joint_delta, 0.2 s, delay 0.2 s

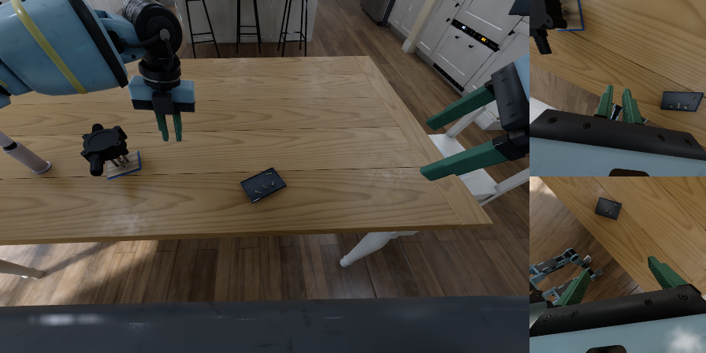R joints 118 71 -57 129 -71 89 2, 404 -251 1048, 21 37 -91, 87 -50 0, 102. L joints 128 30 -95 81 -83 103 62, 560 209 930, -15 18 -97, 17 -96 -20, 17. Torso joints 361. Base. Head -1 54. Camera 204 -1 1252, 59 -1 -81, -2 -100 0

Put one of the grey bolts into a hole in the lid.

R453497533505485502501500 L450425488526492430875500 T508 B500500500
